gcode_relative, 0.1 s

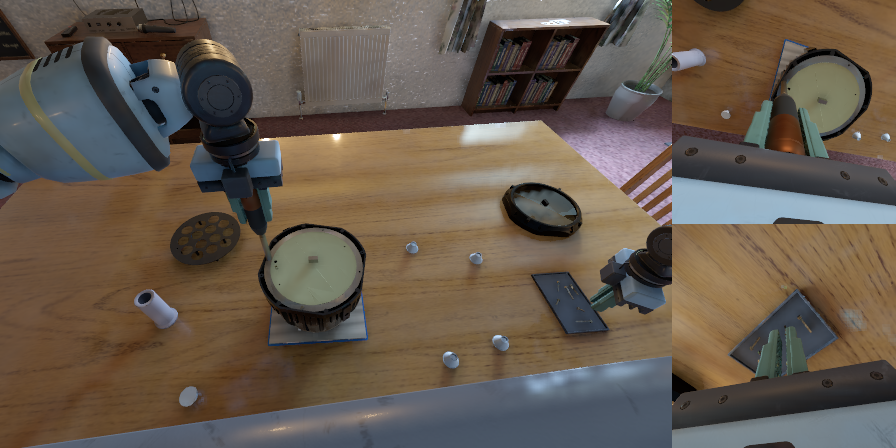R 354 -609 49, 0 0 -100, -84 54 0, 8. L 482 83 285, 0 0 -100, 0 -100 0, 30. Base. Camera 148 -10 627, 65 -8 -75, -12 -99 0

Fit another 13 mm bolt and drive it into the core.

T1 G91 G1 X0.6 Y-0.1 Z-7.3 A0.0 B0.0 C0.0 S8.8
T2 G91 G1 X-0.2 Y-1.0 Z9.9 A0.0 B0.0 C0.0 S0.0
